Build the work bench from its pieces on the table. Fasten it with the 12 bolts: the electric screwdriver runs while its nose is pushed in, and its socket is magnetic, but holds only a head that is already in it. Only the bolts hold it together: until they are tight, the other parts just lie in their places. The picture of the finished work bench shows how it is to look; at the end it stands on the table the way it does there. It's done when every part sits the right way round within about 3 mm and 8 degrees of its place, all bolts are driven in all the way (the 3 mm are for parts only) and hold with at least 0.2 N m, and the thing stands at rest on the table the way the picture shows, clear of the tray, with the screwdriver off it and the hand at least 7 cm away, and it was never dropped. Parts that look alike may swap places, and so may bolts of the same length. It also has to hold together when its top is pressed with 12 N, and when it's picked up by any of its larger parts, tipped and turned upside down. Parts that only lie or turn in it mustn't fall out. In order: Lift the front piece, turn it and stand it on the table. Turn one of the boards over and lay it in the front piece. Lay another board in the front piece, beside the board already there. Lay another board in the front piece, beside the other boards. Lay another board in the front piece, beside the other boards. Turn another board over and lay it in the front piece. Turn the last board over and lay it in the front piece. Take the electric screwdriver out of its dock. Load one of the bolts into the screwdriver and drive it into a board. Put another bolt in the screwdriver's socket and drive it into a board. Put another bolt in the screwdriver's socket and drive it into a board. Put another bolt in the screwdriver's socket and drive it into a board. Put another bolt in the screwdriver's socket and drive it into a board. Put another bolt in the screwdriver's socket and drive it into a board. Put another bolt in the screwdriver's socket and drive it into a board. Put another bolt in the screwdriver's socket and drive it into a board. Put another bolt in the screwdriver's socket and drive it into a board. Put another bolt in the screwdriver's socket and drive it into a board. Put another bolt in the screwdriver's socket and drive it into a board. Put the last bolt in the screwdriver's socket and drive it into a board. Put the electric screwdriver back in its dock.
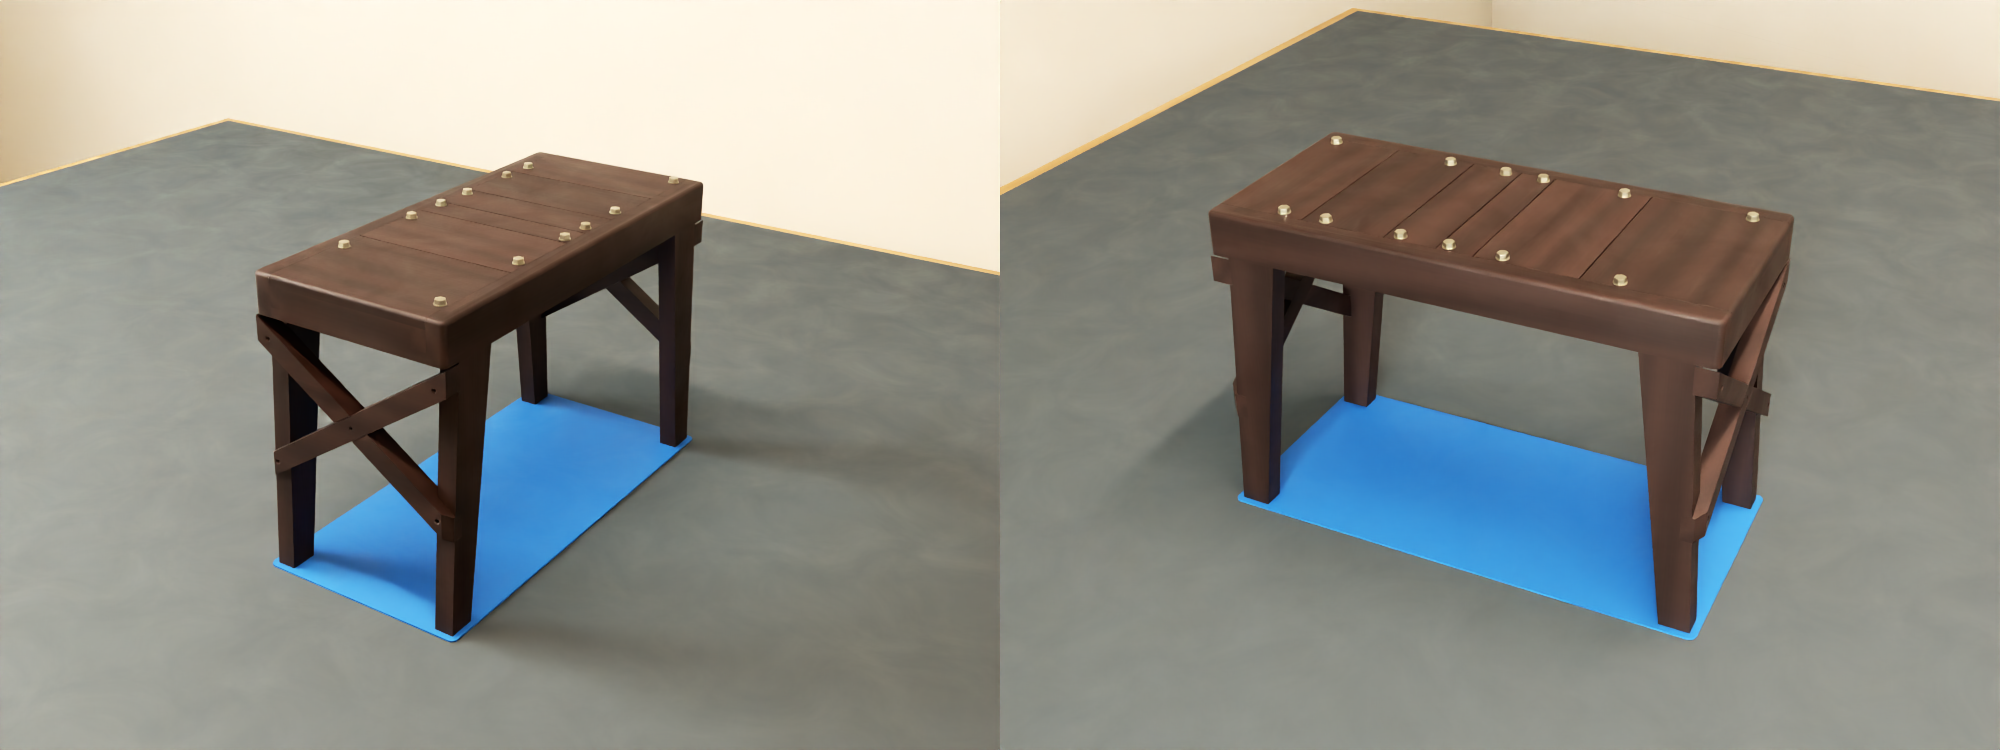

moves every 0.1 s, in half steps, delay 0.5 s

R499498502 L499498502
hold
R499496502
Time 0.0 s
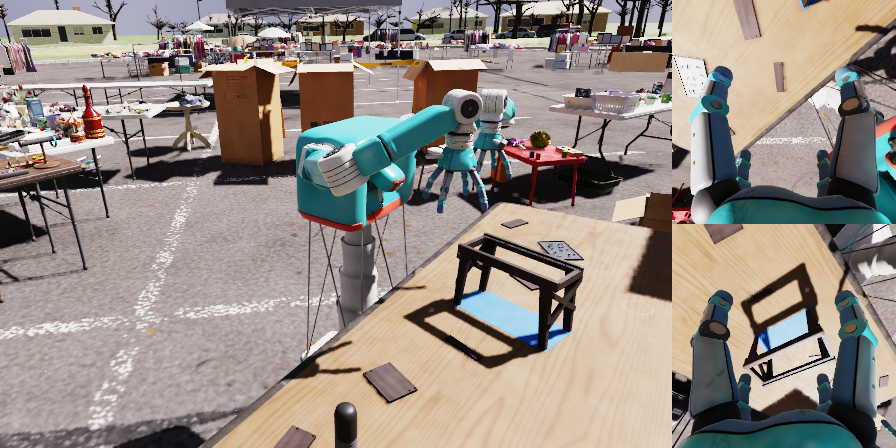C523 R566597506500600501560500580126t500427623i572500623m500572623r428500623e501575499 L612608595500600500440500420126t500573623i573500623m500427623r427500623e639574659

hold
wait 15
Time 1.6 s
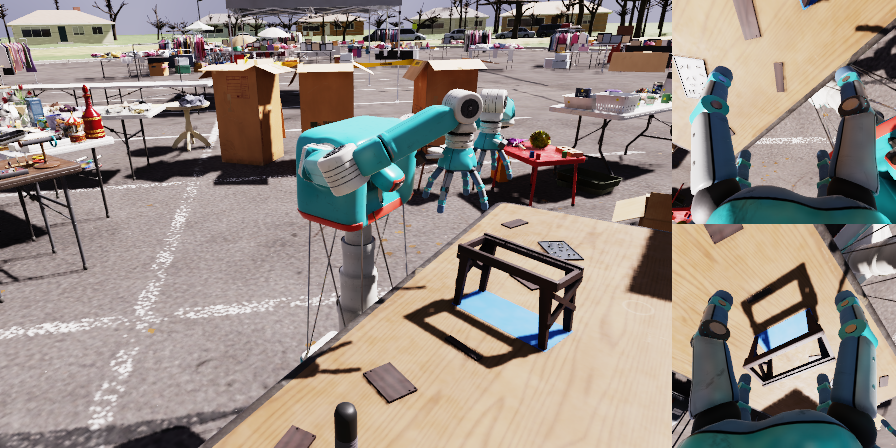C523 R566597506500600501560500580126t500427623i572500623m500572623r428500623e501575499 L612608595500600500440500420126t500573623i573500623m500427623r427500623e639574659

hold
hold
hold
hold
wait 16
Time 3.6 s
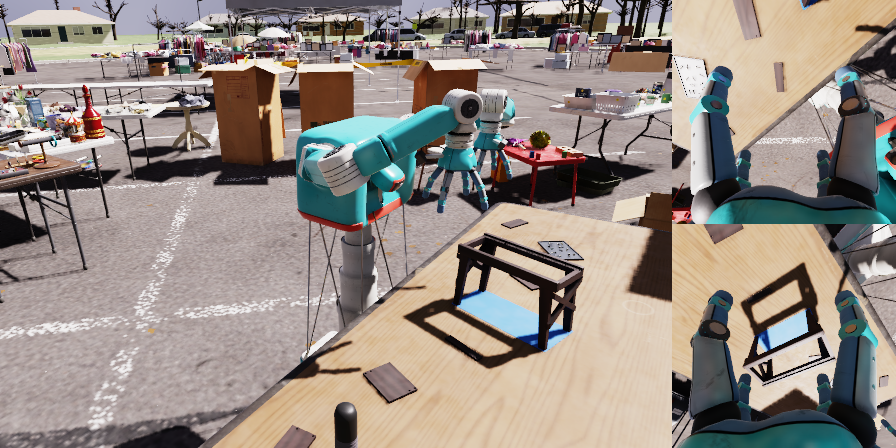C523 R566597506500600501560500580126t500427623i572500623m500572623r428500623e501575499 L612608595500600500440500420126t500573623i573500623m500427623r427500623e639574659

hold
hold
hold
hold
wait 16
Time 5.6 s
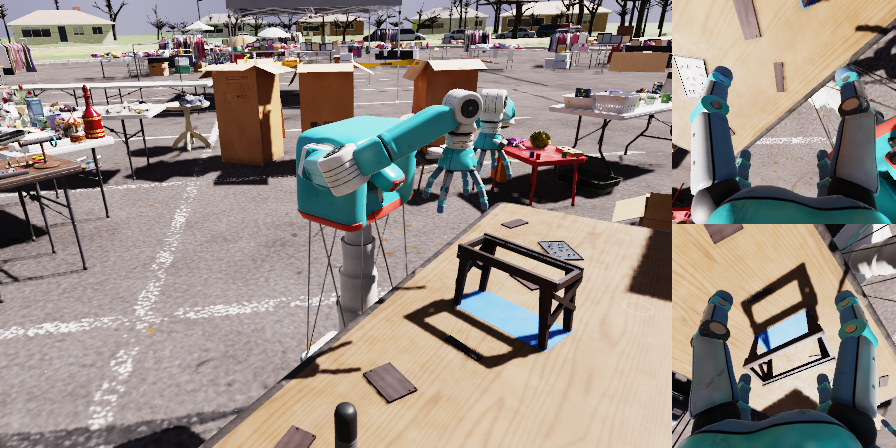C523 R566597506500600501560500580126t500427623i572500623m500572623r428500623e501575499 L612608595500600500440500420126t500573623i573500623m500427623r427500623e639574659

hold
hold
hold
hold
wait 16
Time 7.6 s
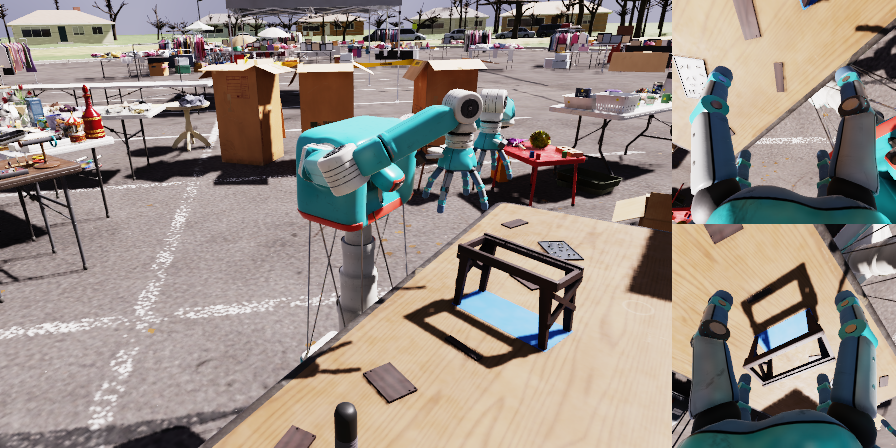C523 R566597506500600501560500580126t500427623i572500623m500572623r428500623e501575499 L612608595500600500440500420126t500573623i573500623m500427623r427500623e639574659

hold
hold
hold
hold
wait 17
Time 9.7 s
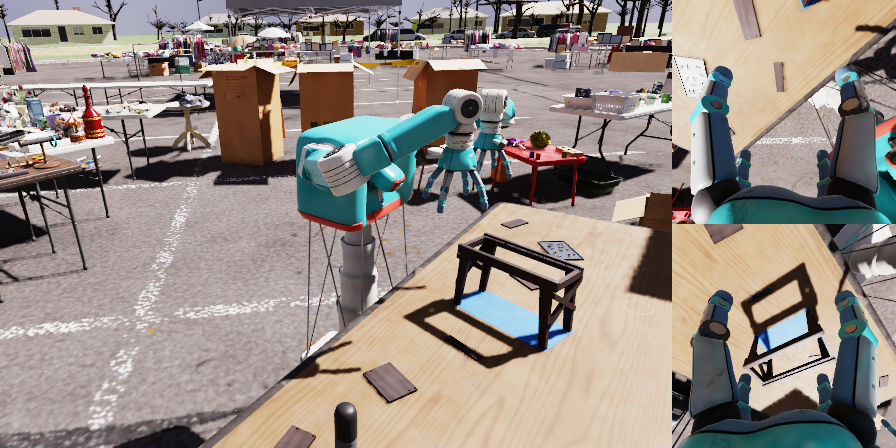C523 R566597506500600501560500580126t500427623i572500623m500572623r428500623e501575499 L612608595500600500440500420126t500573623i573500623m500427623r427500623e639574659

hold
hold
hold
hold
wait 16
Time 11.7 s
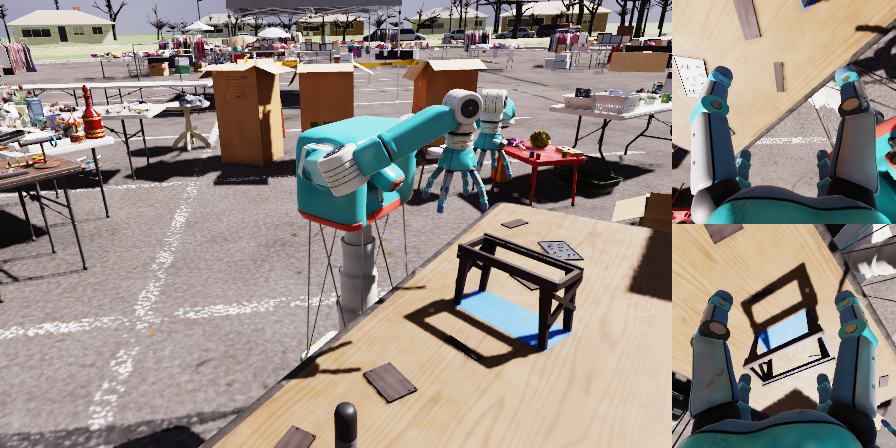C523 R566597506500600501560500580126t500427623i572500623m500572623r428500623e501575499 L612608595500600500440500420126t500573623i573500623m500427623r427500623e639574659

hold
hold
hold
hold
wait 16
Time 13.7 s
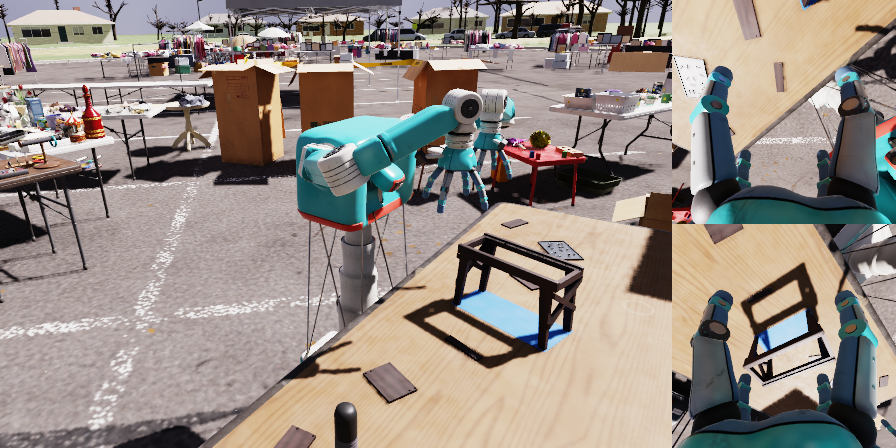C523 R566597506500600501560500580126t500427623i572500623m500572623r428500623e501575499 L612608595500600500440500420126t500573623i573500623m500427623r427500623e639574659

hold
hold
hold
hold
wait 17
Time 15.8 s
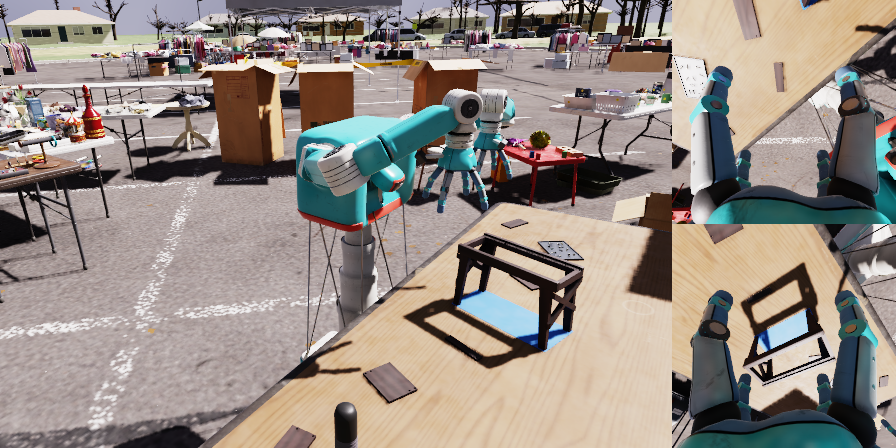C523 R566597506500600501560500580126t500427623i572500623m500572623r428500623e501575499 L612608595500600500440500420126t500573623i573500623m500427623r427500623e639574659

hold
hold
hold
hold
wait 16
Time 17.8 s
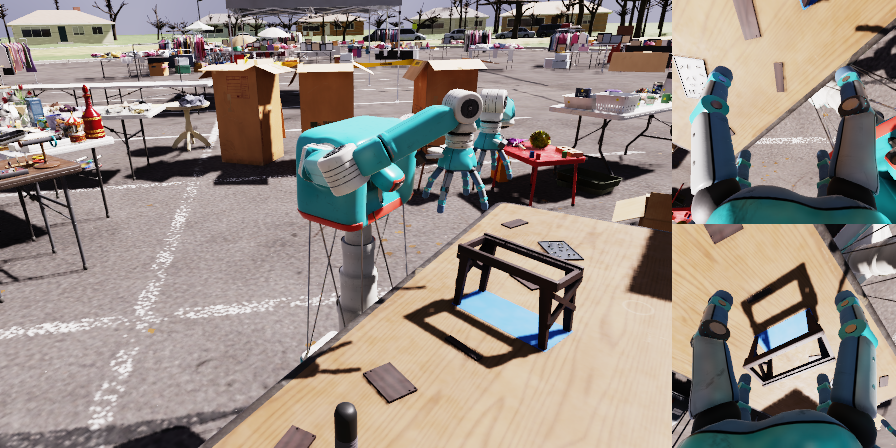C523 R566597506500600501560500580126t500427623i572500623m500572623r428500623e501575499 L612608595500600500440500420126t500573623i573500623m500427623r427500623e639574659

hold
hold
hold
hold
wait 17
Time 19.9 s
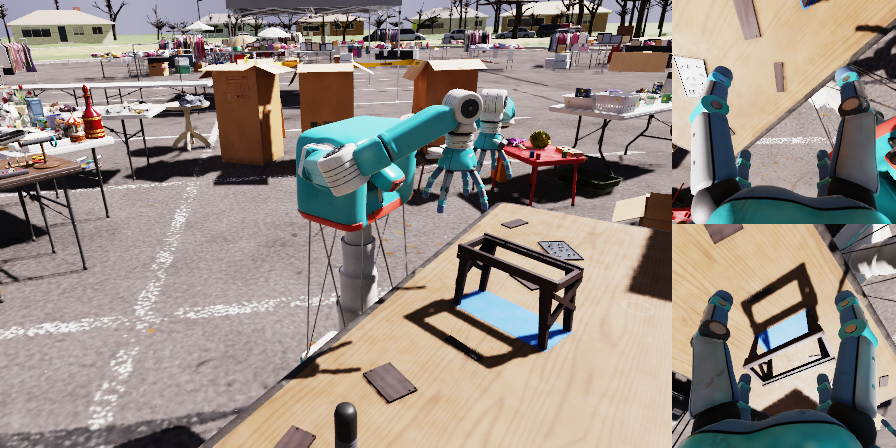C523 R566597506500600501560500580126t500427623i572500623m500572623r428500623e501575499 L612608595500600500440500420126t500573623i573500623m500427623r427500623e639574659

hold
hold
hold
hold
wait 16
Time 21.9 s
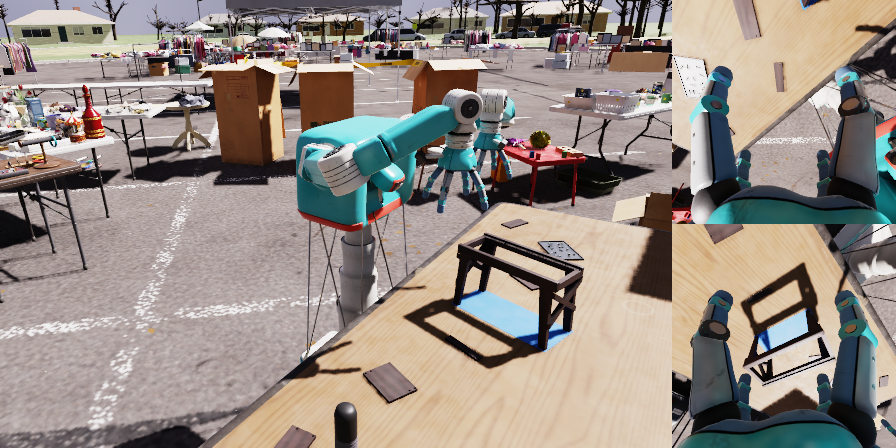C523 R566597506500600501560500580126t500427623i572500623m500572623r428500623e501575499 L612608595500600500440500420126t500573623i573500623m500427623r427500623e639574659

hold
hold
hold
hold
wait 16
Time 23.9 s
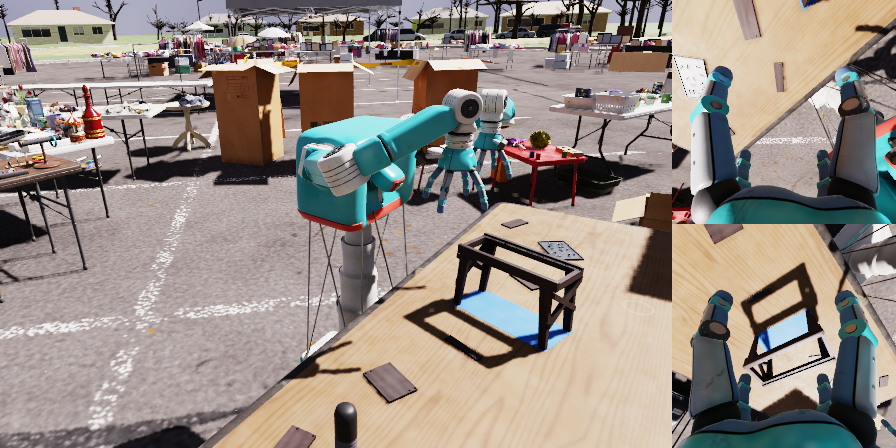C523 R566597506500600501560500580126t500427623i572500623m500572623r428500623e501575499 L612608595500600500440500420126t500573623i573500623m500427623r427500623e639574659

hold
hold
hold
hold
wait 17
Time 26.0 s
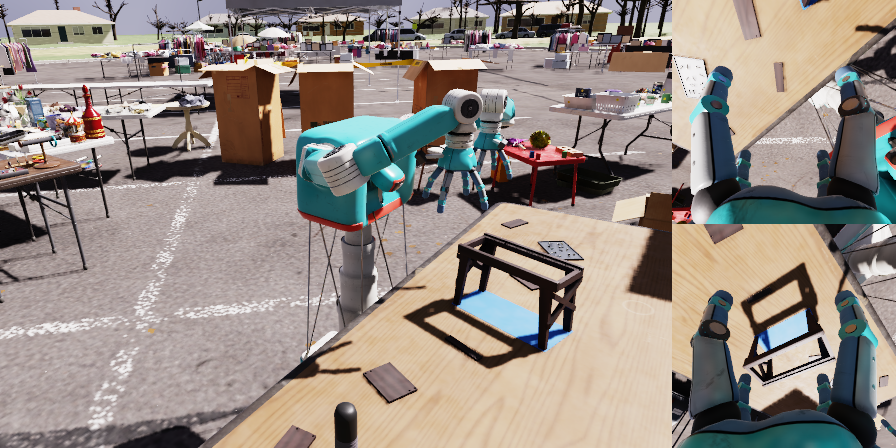C523 R566597506500600501560500580126t500427623i572500623m500572623r428500623e501575499 L612608595500600500440500420126t500573623i573500623m500427623r427500623e639574659

hold
hold
hold
hold
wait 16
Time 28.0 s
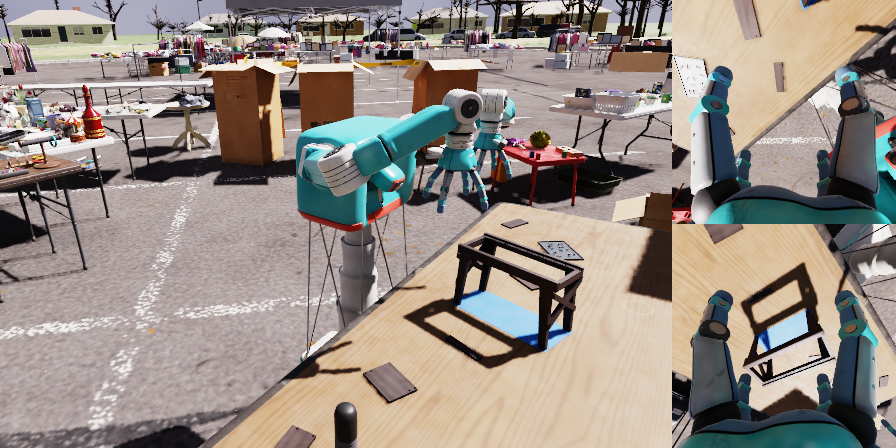C523 R566597506500600501560500580126t500427623i572500623m500572623r428500623e501575499 L612608595500600500440500420126t500573623i573500623m500427623r427500623e639574659

hold
hold
hold
hold
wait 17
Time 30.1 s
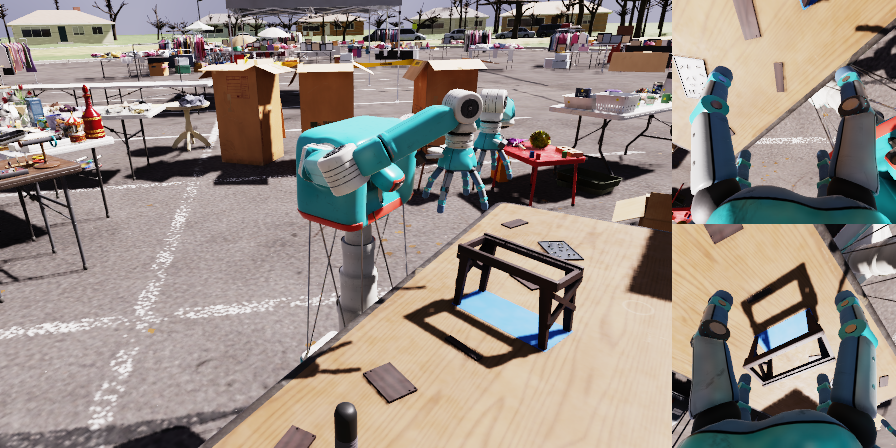C523 R566597506500600501560500580126t500427623i572500623m500572623r428500623e501575499 L612608595500600500440500420126t500573623i573500623m500427623r427500623e639574659

hold
hold
hold
hold
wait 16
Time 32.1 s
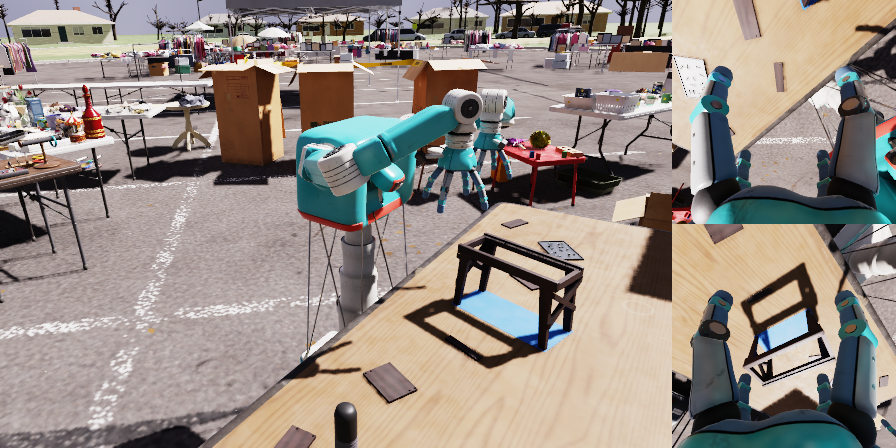C523 R566597506500600501560500580126t500427623i572500623m500572623r428500623e501575499 L612608595500600500440500420126t500573623i573500623m500427623r427500623e639574659

hold
hold
hold
hold
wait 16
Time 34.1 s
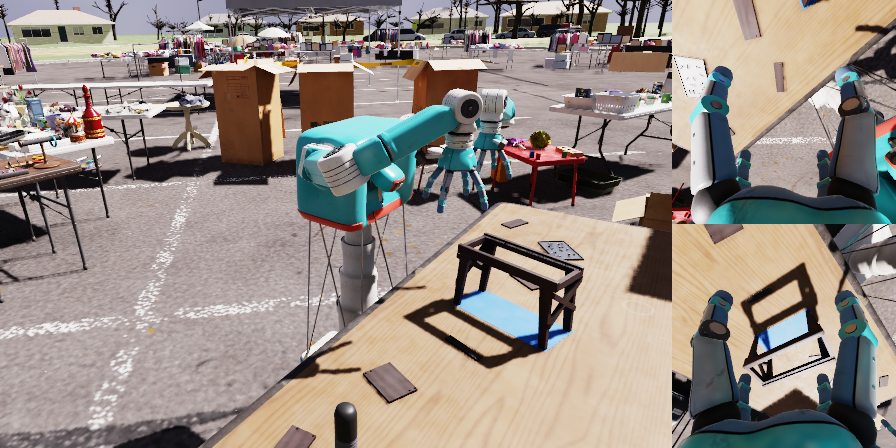C523 R566597506500600501560500580126t500427623i572500623m500572623r428500623e501575499 L612608595500600500440500420126t500573623i573500623m500427623r427500623e639574659

hold
hold
hold
hold
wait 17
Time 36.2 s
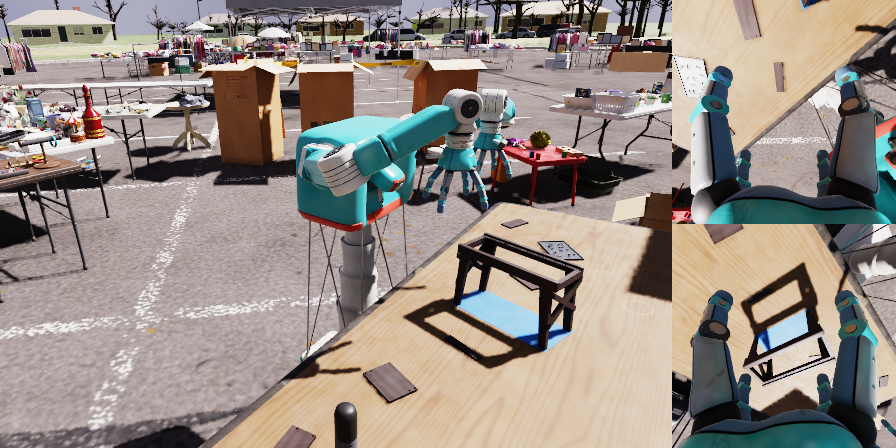C523 R566597506500600501560500580126t500427623i572500623m500572623r428500623e501575499 L612608595500600500440500420126t500573623i573500623m500427623r427500623e639574659

hold
hold
hold
hold
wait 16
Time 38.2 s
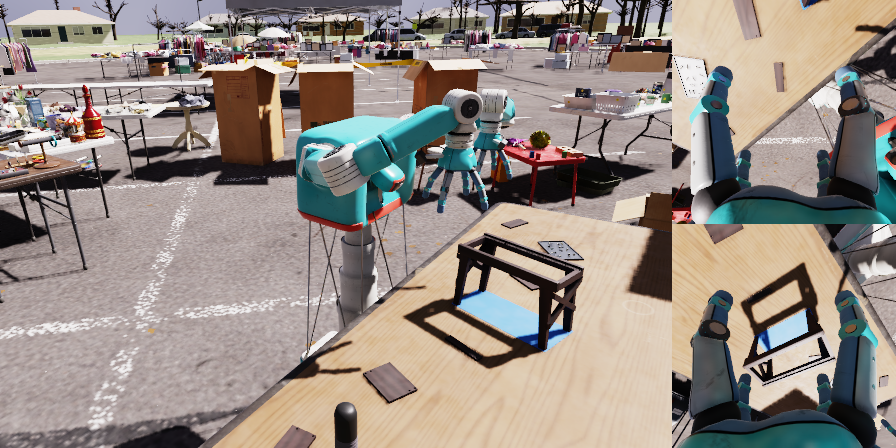C523 R566597506500600501560500580126t500427623i572500623m500572623r428500623e501575499 L612608595500600500440500420126t500573623i573500623m500427623r427500623e639574659

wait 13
L497496500
R497494500 L497494500
hold
Le498512496
Re500502507
hold
R499492502 Le495514496
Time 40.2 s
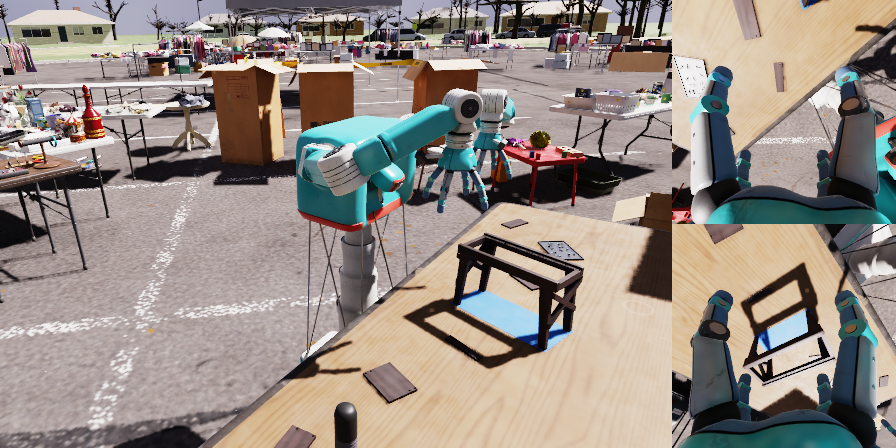C523 R566597506500600501560500580126t500427623i572500623m500572623r428500623e501575499 L612607595500600500440500420126t500573623i573500623m500427623r427500623e639574659

Re500502510 L498494503e496518495
R499500502
L500496500e495512496
R498496503e500502507
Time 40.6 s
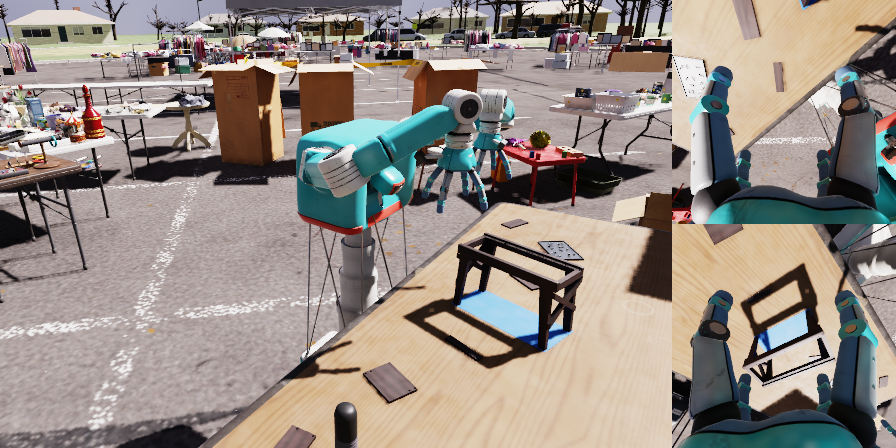C523 R566597506499600501560500580126t500427623i572500623m500572623r428500623e501575499 L612608595500600500440500420126t500573623i573500623m500427623r427500623e639577658

hold
hold
hold
hold
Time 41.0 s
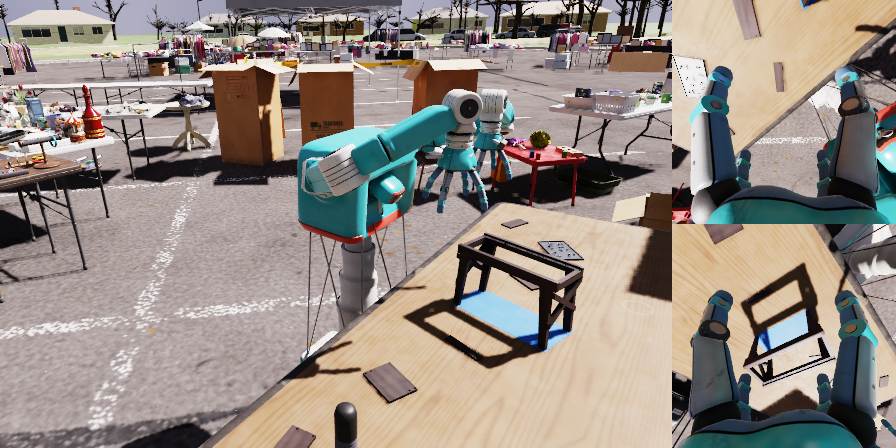C523 R566597506500600501560500580126t500427623i572500623m500572623r428500623e502576501 L612607595500600500440500420126t500573623i573500623m500427623r427500623e638580657

hold
hold
B502500500
B510500500
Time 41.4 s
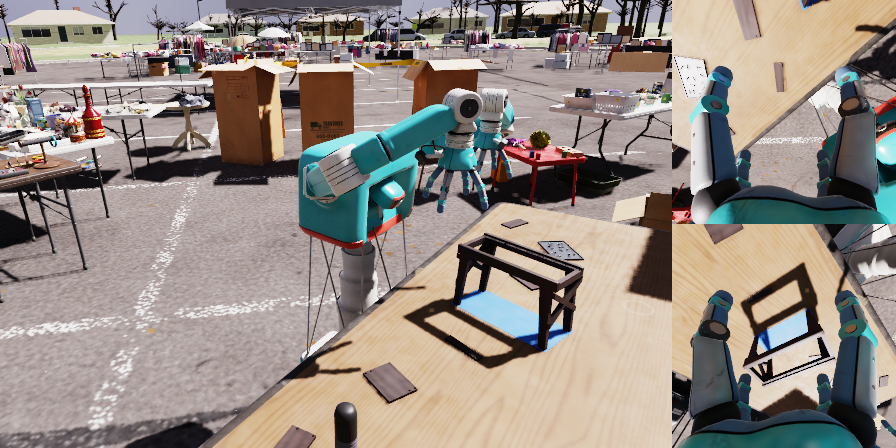C523 R566597506500600501560500580126t500427623i572500623m500572623r428500623e501576501 L612607595500600500440500420126t500573623i573500623m500427623r427500623e638581657

B518500500
B517500500
hold
hold
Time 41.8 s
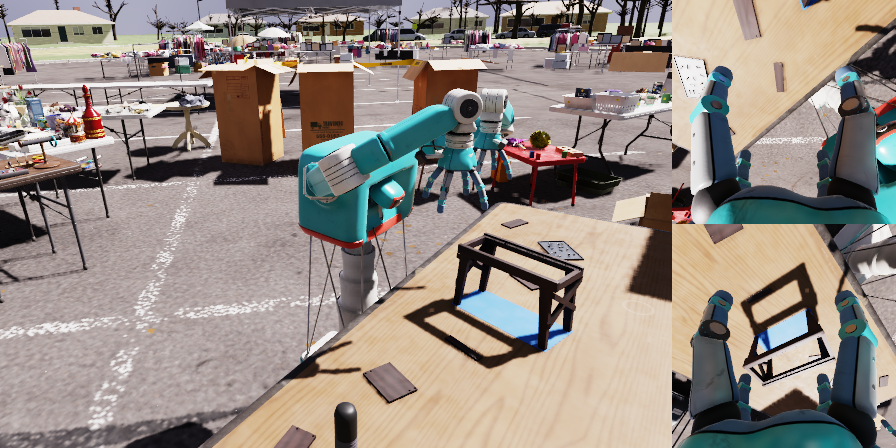C523 R566597506500600501560500580126t500427623i572500623m500572623r428500623e502576501 L612607595500600500440500420126t500573623i573500623m500427623r427500623e638581657

hold
hold
L504502498
hold
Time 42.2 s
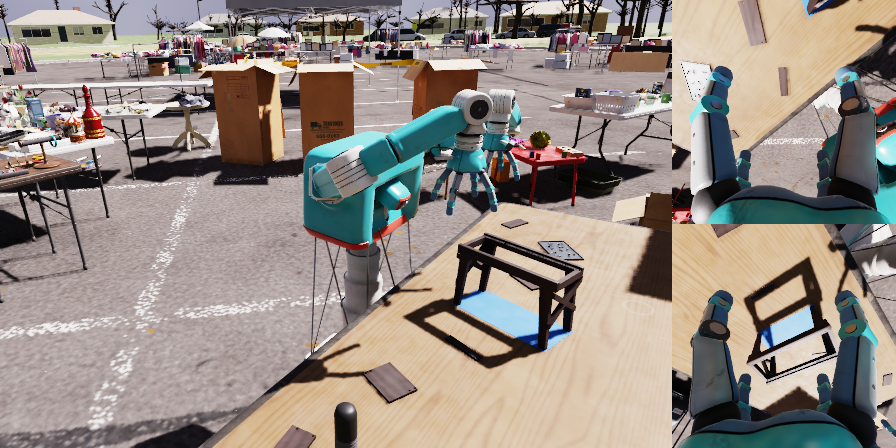C523 R572598502499600501560500580126t500427623i572500623m500572623r428500623e506576498 L618608591499600500440500420126t500573623i573500623m500427623r427500623e643581653

hold
hold
hold
hold
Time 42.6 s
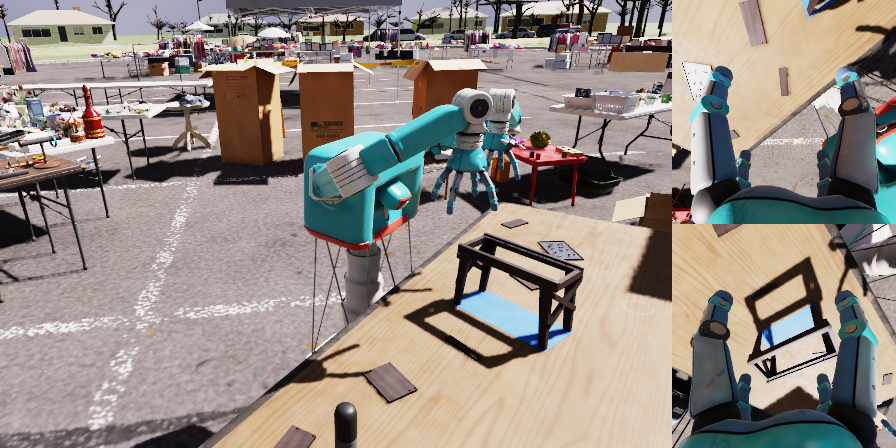C523 R571597502499600501560500580126t500427623i572500623m500572623r428500623e506576498 L617608591500600500440500420126t500573623i573500623m500427623r427500623e643581653

hold
Ri503500499r497500499
Ri510500495r490500495
R499498502i517500491r483500491
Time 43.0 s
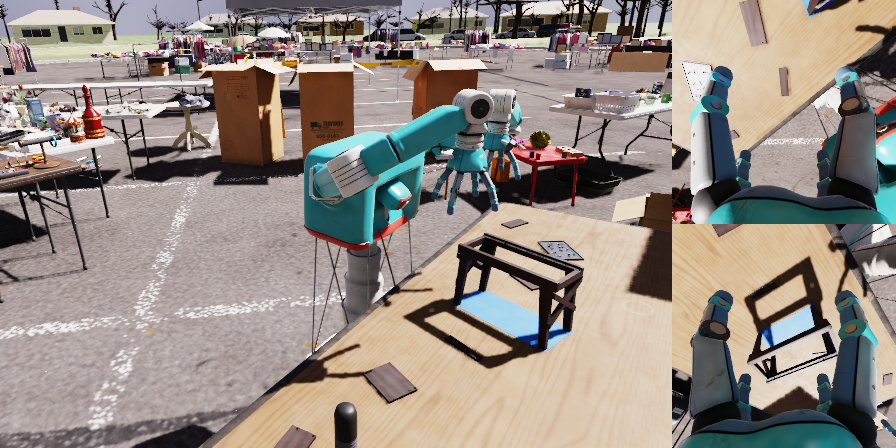C523 R571597502500600501560500580126t500427623i572500623m500572623r428500623e506576498 L617607592500600500440500420126t500573623i573500623m500427623r427500623e643581653

Ri514500492r486500492
Ri511500493r489500493
Ri507500494r493500494
Ri507500494r493500494
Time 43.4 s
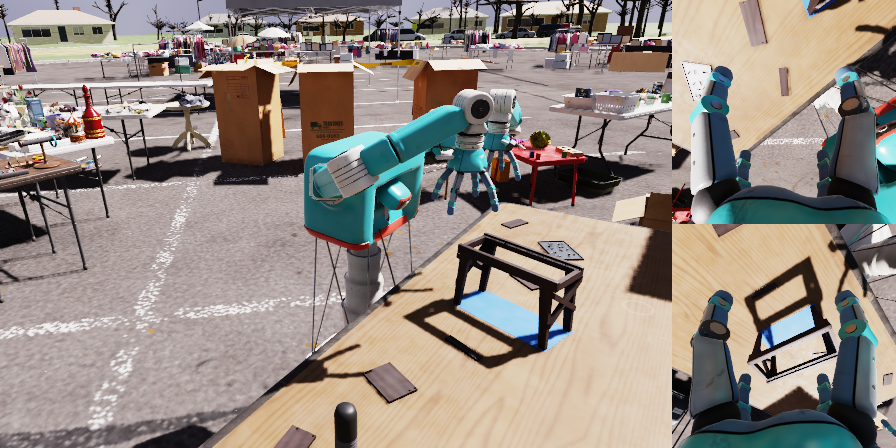C523 R571597503500600501560500580126t500427623i574500623m500572623r426500623e506576498 L617607592500600500440500420126t500573623i573500623m500427623r427500623e643581653

Ri504500497r496500497
Ri505500496r495500496
R499498502500498500500i503500497r497500497 L499498504
R503500502500492500500i502500498r498500498 L503500510e503496512
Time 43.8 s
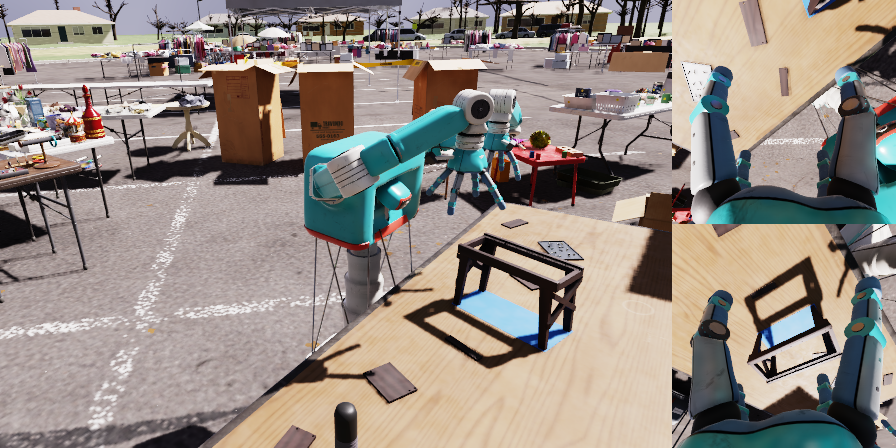C523 R571597503500600501560500580126t500427623i590500614m500572623r410500614e506576498 L617607592500600500440500420126t500573623i573500623m500427623r427500623e643581653

R506504505500484500500i502500498r498500498e500492503 L508502516e505490524
R512508507500472500500e500484507 L514502528e508484540
R517512507500460500500e503480510 L522504541e510482557
R525516510500448500500i503500497r497500497e509478511 L532508555e510478574
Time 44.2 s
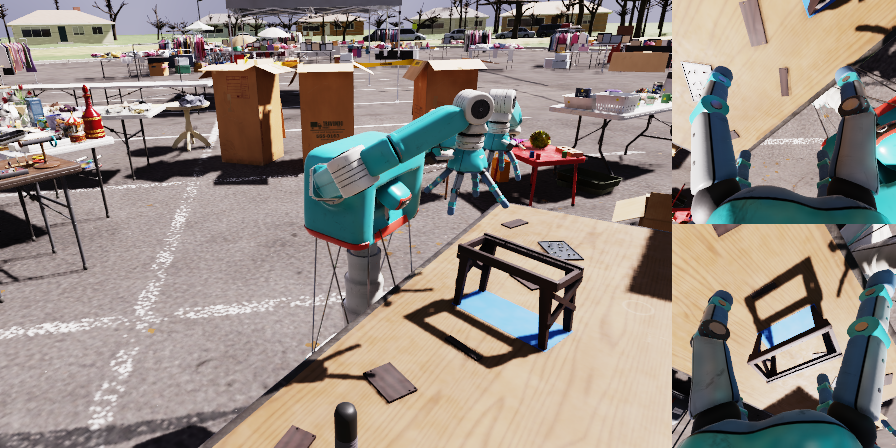C523 R571597503500600501560500580126t500427623i595500610m500572623r405500610e506576498 L617607592500600500440500420126t500573623i573500623m500427623r427500623e643581653

R530518510498440499500e513482512 L537512564e509482583
R532522511500436497500 L538512570
R532524511501436498500 L538512570
R532524511500434500500i503500497r497500497 L539512568
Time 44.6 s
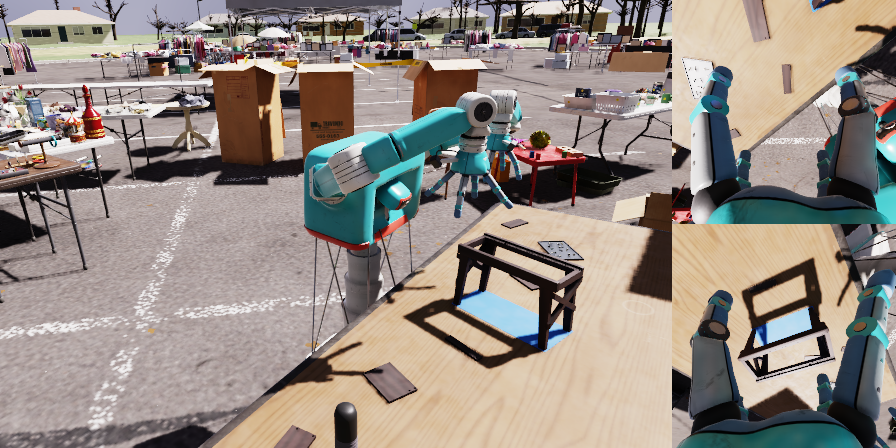C523 R574600504499600501542500591126t500427623i594500610m500572623r406500610e507573499 L620609597500600500440500420126t500573623i573500623m500427623r427500623e644578662

R533522512500434500500 L541512569
R532520514500434500500 L539512568
R532520514500434500500 L535510560
R532522511498434499500 L528508550
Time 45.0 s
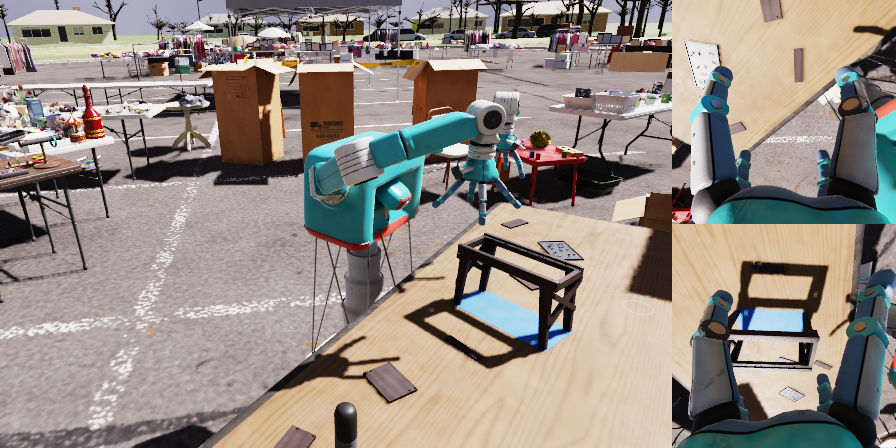C523 R581605506500600501497499600126t500427623i594500610m500572623r406500610e512573500 L628612612500600500440500420126t500573623i573500623m500427623r427500623e646578680

R531520512500434497500 L522504538
R531520512501434498500 L513502527
R531522512500434500500 L507500515
R532522511500434500500 L502498507
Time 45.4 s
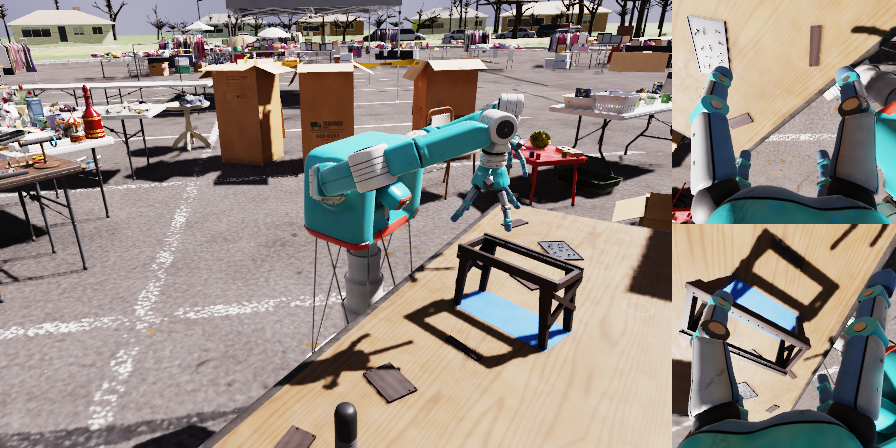C523 R588610508499600501449499586126t500427623i594500610m500572623r406500610e519577502 L637615626500600500440500420126t500573623i573500623m500427623r427500623e645581696

R532522511500436500500
R531522512498436499500
R531522512498434499500
R531520512500434500500
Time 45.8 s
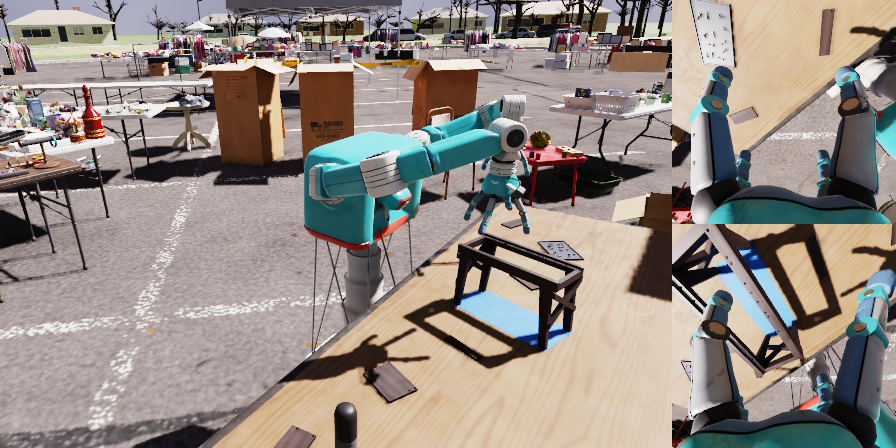C523 R595616511499600501414499551126t500427623i594500610m500572623r406500610e526580503 L640617632500600500440500420126t500573623i573500623m500427623r427500623e644582702

R532520511501434498500
R532520511501436498500
R527520510498440499500
R523516509498450499500
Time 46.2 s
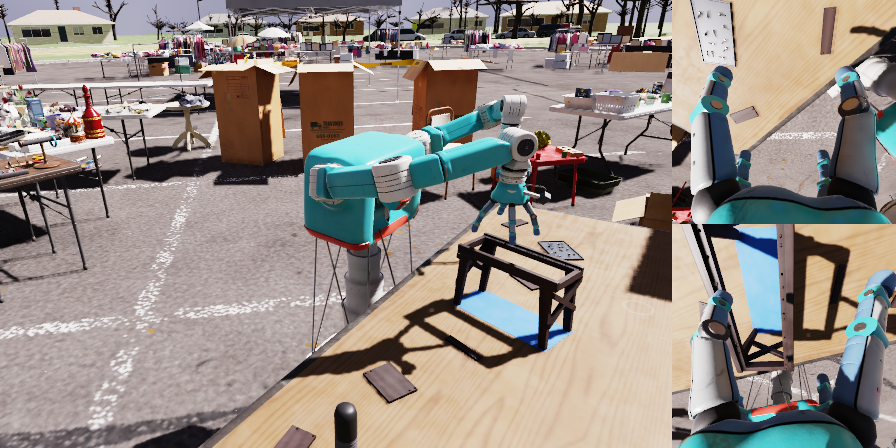C523 R602621513499600500400499504126t500427623i594500610m500572623r406500610e532584506 L641617632500600500440500420126t500573623i573500623m500427623r427500623e644582702

R519510509500462500500
R511506505500474500500
R506502505500484500500
hold
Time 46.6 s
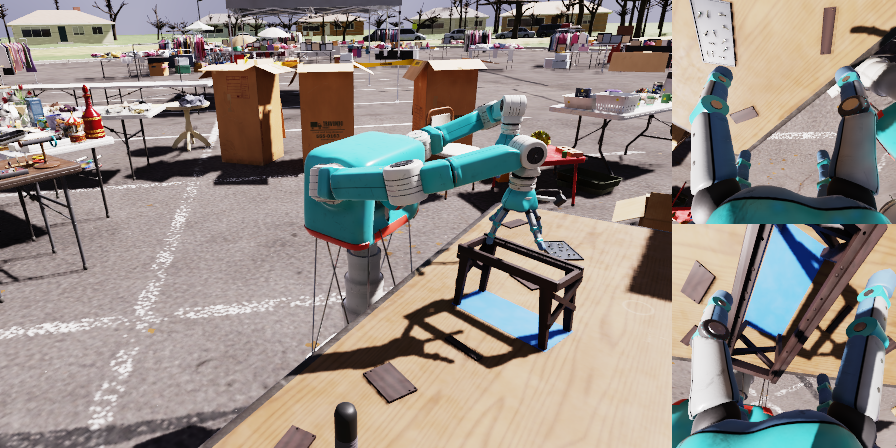C523 R609626515499600501409500458126t500427623i594500610m500572623r406500610e539587510 L641616632500600500440500420126t500573623i573500623m500427623r427500623e644582702

hold
hold
hold
hold
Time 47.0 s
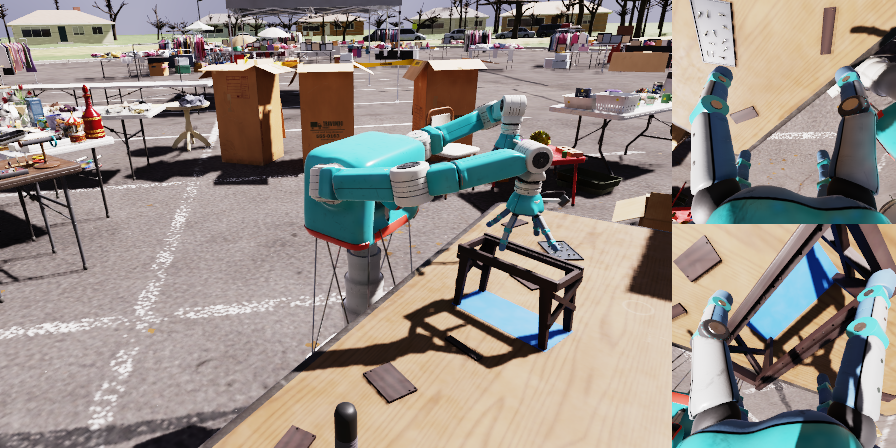C523 R612629517499600501420500439126t500427623i594500610m500572623r406500610e542589512 L641616632500600500440500420126t500573623i573500623m500427623r427500623e644582702

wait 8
R497502500
R497508500
R496516502
R496526502
R497532500
R499530502
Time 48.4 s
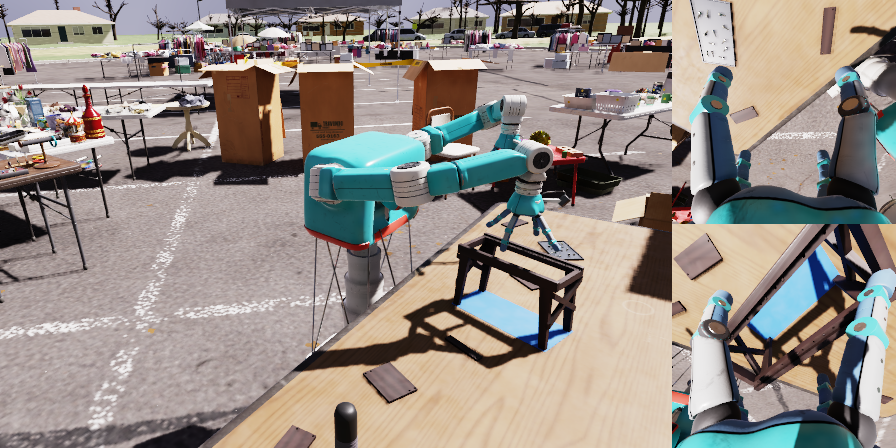C523 R612629517499600501421500439126t500427623i594500610m500572623r406500610e541589512 L641616632500600500440500420126t500573623i573500623m500427623r427500623e644582702

R498524503
R498522503
R497516500
R499510502
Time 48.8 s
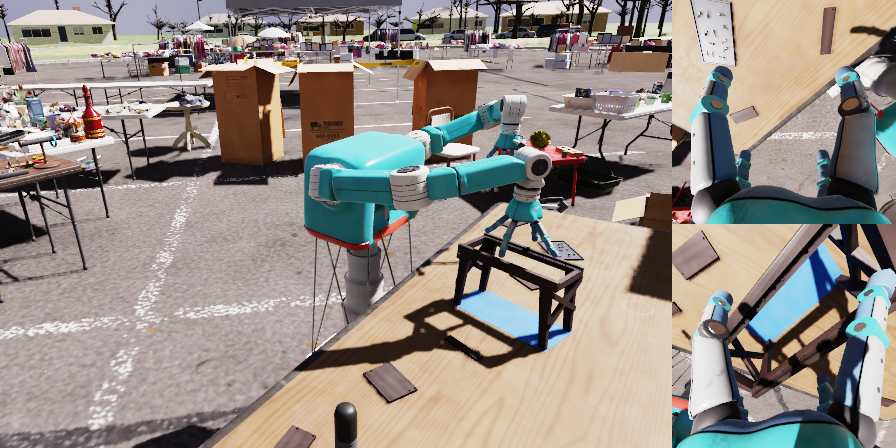C523 R612635517499600501420500439126t500427623i594500610m500572623r406500610e541592511 L641616632500600500440500420126t500573623i573500623m500427623r427500623e644582702

R499506502
hold
hold
hold
